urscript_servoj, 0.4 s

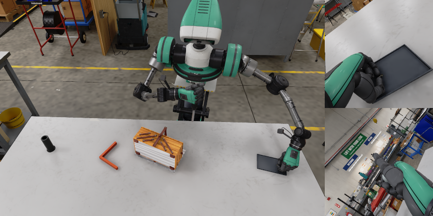R joints 56 20 -34 103 120 -45 40, 441 87 432, -62 76 21, 79 60 14, 0, tips 68 94 80, 22 33 67, 5 30 59, -11 27 54, -27 33 65. L joints 11 69 -4 72 98 -51 -29, 493 538 -2, -2 -20 -98, -99 10 0, 0, tips 18 -36 106, 19 -57 107, 7 -43 74, -10 -40 66, -21 -39 59. Torso joints 203. Base. Camera 1273 101 1053, -70 -19 -69, -26 97 -1
servoj([0.9729, 0.3449, -0.5855, 1.8053, 2.0905, -0.7846, 0.6935]) # right
rq_move(255) # right
set_thumb([0.068, 0.094, 0.080]) # right
set_index([0.022, 0.033, 0.067]) # right
set_middle([0.005, 0.030, 0.059]) # right
set_ring([-0.011, 0.027, 0.054]) # right
set_little([-0.027, 0.033, 0.065]) # right
servoj([0.1877, 1.1973, -0.0736, 1.2637, 1.7180, -0.8955, -0.5047]) # left
rq_move(255) # left
set_thumb([0.018, -0.036, 0.106]) # left
set_index([0.019, -0.057, 0.107]) # left
set_middle([0.007, -0.043, 0.074]) # left
set_ring([-0.010, -0.040, 0.066]) # left
set_little([-0.021, -0.039, 0.059]) # left
set_torso([0.203])
set_base([0.000, 0.000, 0.0000])

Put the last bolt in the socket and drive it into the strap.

servoj([0.9779, 0.3460, -0.5870, 1.8049, 2.0885, -0.7857, 0.6954]) # right
set_thumb([0.064, 0.096, 0.080]) # right
set_index([0.022, 0.034, 0.062]) # right
set_middle([0.006, 0.033, 0.057]) # right
set_ring([-0.011, 0.029, 0.050]) # right
set_little([-0.027, 0.035, 0.061]) # right
servoj([0.1893, 1.1924, -0.0786, 1.2602, 1.7162, -0.8963, -0.5080]) # left
set_thumb([0.019, -0.040, 0.104]) # left
set_index([0.019, -0.054, 0.106]) # left
set_middle([0.007, -0.043, 0.069]) # left
set_ring([-0.010, -0.040, 0.061]) # left
set_little([-0.021, -0.039, 0.056]) # left
set_base([0.000, 0.000, -0.0001])
